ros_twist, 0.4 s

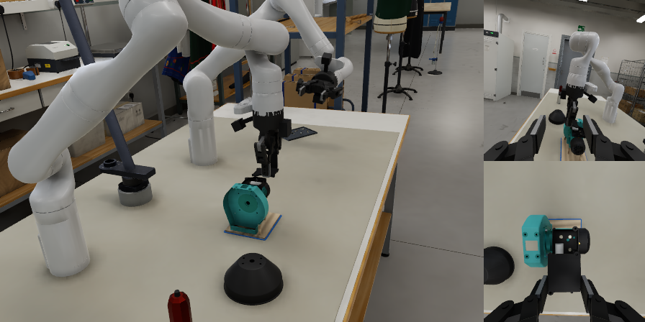R 453 4 178, 0 -1 -100, -2 100 -1, 46. L 495 240 304, 1 -100 0, -99 0 16, 54. Camera 821 -890 605, -41 82 -39, 90 42 -6

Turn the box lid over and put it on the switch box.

right_twist: {linear: {x: -0.070, y: -0.001, z: -0.038}, angular: {x: 0.02, y: -0.02, z: 0.00}}
right_gripper: {position: 0.036}
left_twist: {linear: {x: 0.000, y: 0.000, z: 0.000}, angular: {x: 0.00, y: 0.00, z: 0.00}}
left_gripper: {position: 0.054}
